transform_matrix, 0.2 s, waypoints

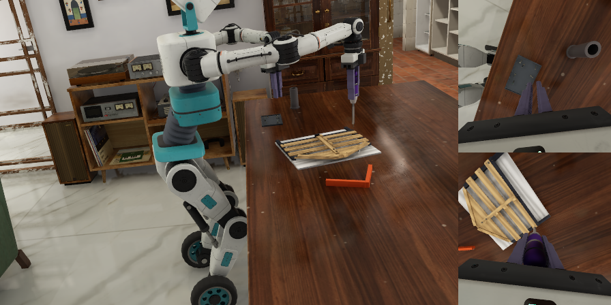R 628 -252 173, -1 0 -100, 71 70 0, 35. L 442 139 115, 0 0 -100, 94 34 0, 12. Base. Camera -128 -1794 663, 14 92 -37, 97 -20 -13
right matrix: -0.701 0.713 -0.007 0.628 0.713 0.701 0.003 -0.252 0.007 -0.003 -1.000 0.173; gripper: 0.035
left matrix: -0.343 0.939 0.003 0.442 0.939 0.343 -0.001 0.139 -0.002 0.003 -1.000 0.115; gripper: 0.012
base: 0.000 0.000 0.000

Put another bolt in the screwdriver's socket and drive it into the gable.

right matrix: -0.707 0.707 -0.001 0.630 0.707 0.707 -0.003 -0.251 -0.002 -0.003 -1.000 0.165; gripper: 0.000
left matrix: -0.340 0.940 -0.008 0.441 0.940 0.340 -0.001 0.139 0.001 -0.007 -1.000 0.115
